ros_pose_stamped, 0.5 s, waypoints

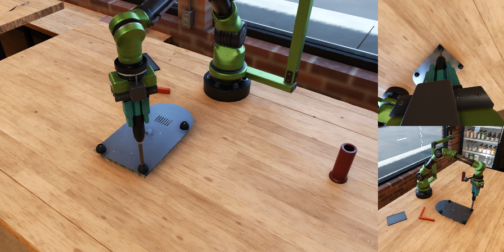R 501 41 204, 0 0 -100, 84 -54 0, 28. Camera 968 527 720, -63 -45 -63, -58 81 0
pose: {position: {x: 0.5014, y: 0.0412, z: 0.2035}, orientation: {x: 0.877, y: 0.480, z: 0.000, w: 0.002}}
gripper: {position: 0.0276}

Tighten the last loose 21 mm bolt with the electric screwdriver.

pose: {position: {x: 0.5014, y: 0.0411, z: 0.1985}, orientation: {x: 0.877, y: 0.480, z: -0.002, w: 0.002}}
gripper: {position: 0.0003}
